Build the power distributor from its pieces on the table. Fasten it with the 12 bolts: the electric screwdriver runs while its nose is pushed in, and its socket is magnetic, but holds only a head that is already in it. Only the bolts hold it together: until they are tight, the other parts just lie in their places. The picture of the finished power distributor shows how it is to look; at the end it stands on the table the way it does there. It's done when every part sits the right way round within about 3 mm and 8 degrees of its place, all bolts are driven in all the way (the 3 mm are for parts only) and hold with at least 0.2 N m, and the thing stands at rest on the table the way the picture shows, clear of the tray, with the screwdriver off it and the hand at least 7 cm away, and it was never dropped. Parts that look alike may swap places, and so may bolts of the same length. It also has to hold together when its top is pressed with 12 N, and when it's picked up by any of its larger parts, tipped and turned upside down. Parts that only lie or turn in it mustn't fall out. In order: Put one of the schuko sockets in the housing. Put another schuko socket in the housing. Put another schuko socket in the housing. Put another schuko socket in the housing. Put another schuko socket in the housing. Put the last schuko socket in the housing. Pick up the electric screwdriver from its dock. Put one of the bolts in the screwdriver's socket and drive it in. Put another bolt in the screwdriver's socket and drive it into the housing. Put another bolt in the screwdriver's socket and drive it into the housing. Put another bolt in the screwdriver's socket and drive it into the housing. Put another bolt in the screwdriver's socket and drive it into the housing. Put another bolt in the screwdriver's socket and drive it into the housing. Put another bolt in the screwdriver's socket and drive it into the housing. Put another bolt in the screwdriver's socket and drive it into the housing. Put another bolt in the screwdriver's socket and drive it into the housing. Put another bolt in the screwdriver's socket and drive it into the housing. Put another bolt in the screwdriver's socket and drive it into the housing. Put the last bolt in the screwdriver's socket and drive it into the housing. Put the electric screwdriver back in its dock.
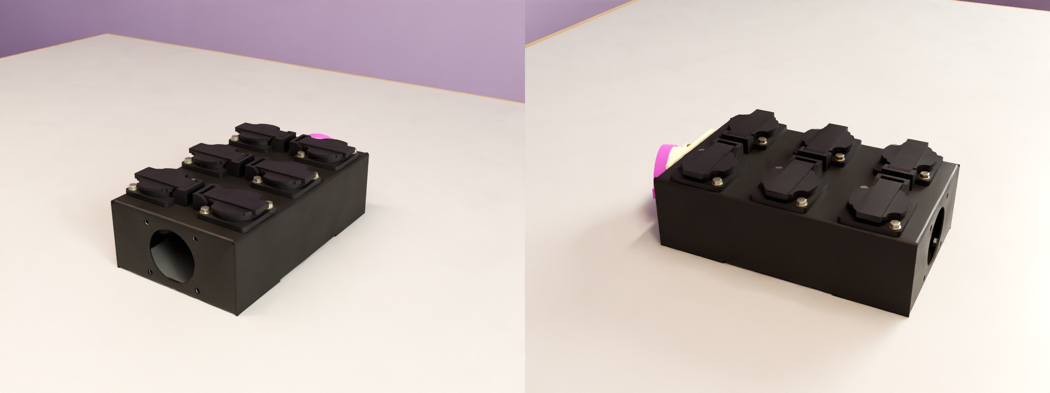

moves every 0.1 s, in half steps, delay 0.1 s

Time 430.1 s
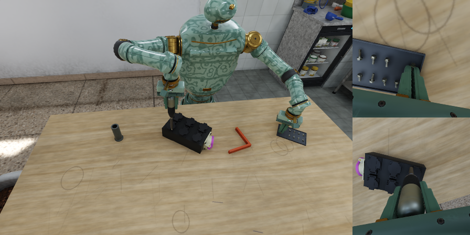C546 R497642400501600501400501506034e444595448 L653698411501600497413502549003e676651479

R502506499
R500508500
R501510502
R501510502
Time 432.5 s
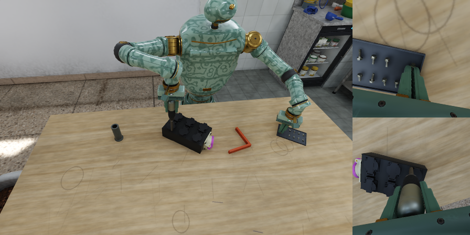C546 R497647400501600500400501506034e444598448 L653698411501600497413502549003e676651479

R498508501
hold
R500510500
hold
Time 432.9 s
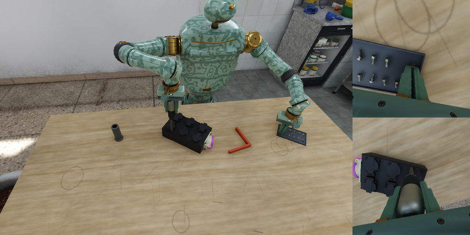C546 R497647400501600500400501506034e444598448 L653698411501600497413502549003e676651479

hold
hold
hold
hold
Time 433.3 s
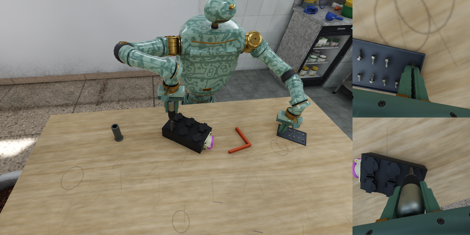C546 R497648400501600500400501506034e444598448 L653698411501600497413502549003e676651479

R498510501
hold
hold
R500508500
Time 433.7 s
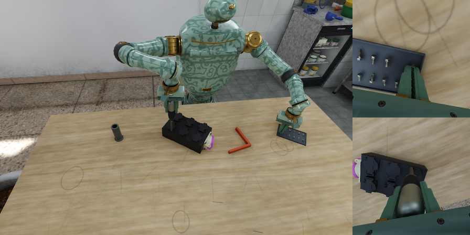C546 R497648400501600500400501506034e444598448 L653698411501600497413502549003e676651479

hold
R500510500
hold
hold
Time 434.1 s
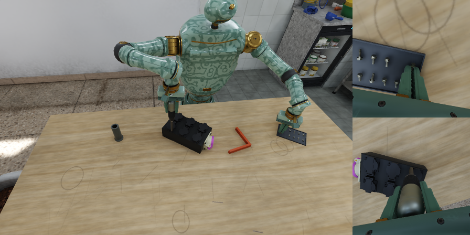C546 R497648400501600500400501506034e444598448 L653698411501600497413502549003e676651479

R500510500500500500500
hold
hold
R498508501
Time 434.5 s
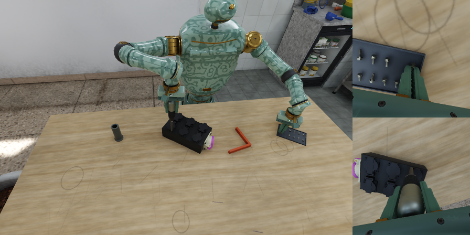C546 R497648400501600500400501506034e444598448 L653698411501600497413502549003e676651479

hold
hold
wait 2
Re496546491
hold
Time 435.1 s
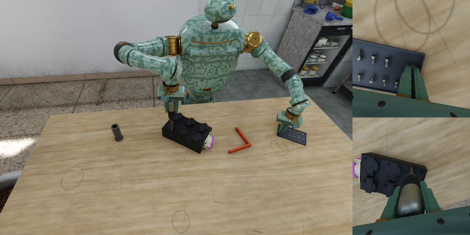C546 R497648400501600500400501506034e444601447 L653698411501600497413502549003e676652478

hold
hold
hold
hold
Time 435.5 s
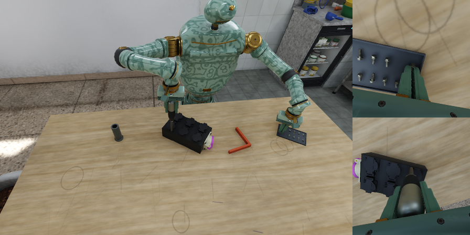C546 R497648400501600500400501506034e443604447 L653698411501600497413502549003e676652478

hold
hold
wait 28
R500506500 L500492500
R500498500 L500474500
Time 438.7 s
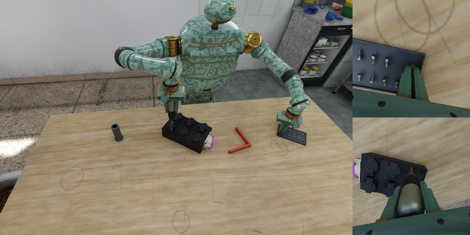C546 R497648400501600500400501506034e443604447 L653698411501600497413502549003e677652478

R500486500 L494454502501490502500
R498472501 L484442504501470508500
R501450502 L474450504503450514500
R507426502 L467470504505434519500
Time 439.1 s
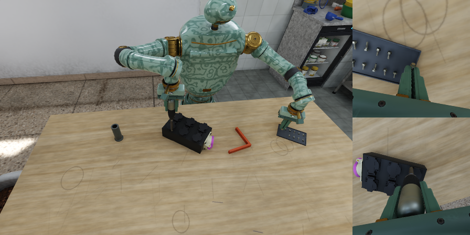C546 R497642399501600500400501506034e444601447 L650688411496600497405497530003e679646477

R526430505 L463488504506426521500
R555456513 L461496505506424521500
R576484519 L458496504507422523500
R586496522 L461496505511422523500
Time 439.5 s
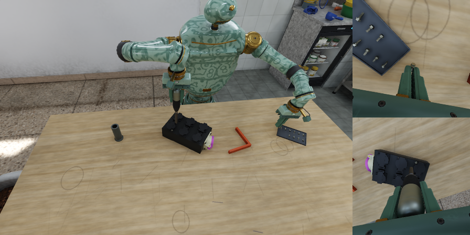C546 R507633402501600500400501506034e451595443 L642686411483598496405482475003e680644479

R589498523 L461494505516424524500
R591500524 L461494505520426524500
R591500522 L462494507522428523500
R588500521 L462494507523428525500
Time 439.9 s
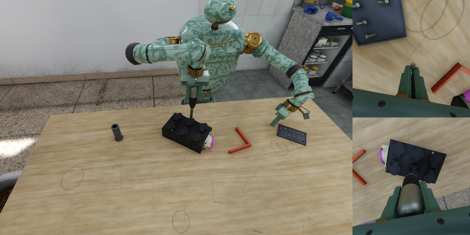C546 R526633406501600500400501506034e463594436 L633685412468595496437475427003e682644480

R588500521 L461492505526428526500
R586500522 L460492503529428525500
R585500520 L461492505534430525500
R585500520 L461492505536434527500
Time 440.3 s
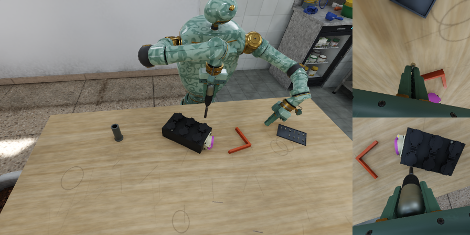C546 R545633411501600501400501506034e478594430 L625683412454588494488487402003e683644482

R585500520 L461492505539436528500
R583500521 L461492505540436530500
R572500519 L461492505541436529500
R555498513 L462492507543438528500
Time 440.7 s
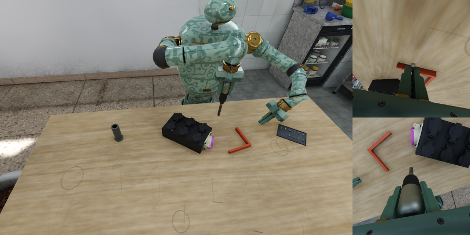C546 R562634415501600501400501506034e494593428 L617682413439579493534519408003e683644483

R533498506 L461490505546442529500
L461490505550444530500
R503498501 L461490505553448531500
L462490507554448533500
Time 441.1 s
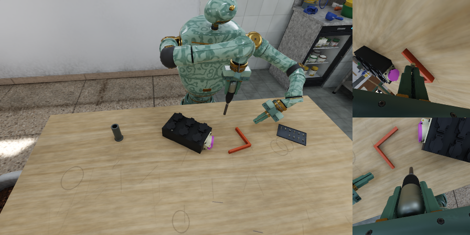C546 R567634415501600500400501506034e498593428 L609681413426567492558557442003e683645484

L462490507556450532500
L462490507556452532500
L461492505557456531500
L463492504562458531500
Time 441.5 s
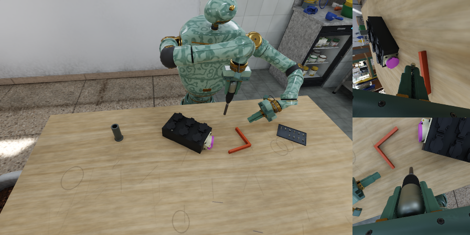C546 R567634415501600500400501506034e498593428 L602679414416553488553584494003e683646485

L465490503564462533500
L464490506564464533500
L465488505562466531500
L465490505562468531500
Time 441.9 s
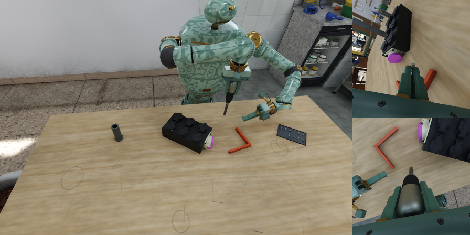C546 R567634415501600500400501506034e498593428 L593678415408536485523582552003e682648485

L467490504561472530500
L468492506559478528500
L470492505556484527500
L472492507556486527500
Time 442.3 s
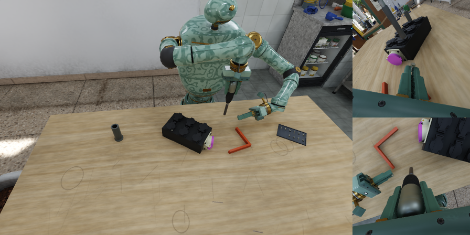C546 R567634415501600500400501506034e498593428 L587676416404524483500558581003e680651484

L472490505556486527500e481528505
L472490505556486527500e475542512
R499496503 L469492504553486526500e473546513
L464496501546488523500e472542507
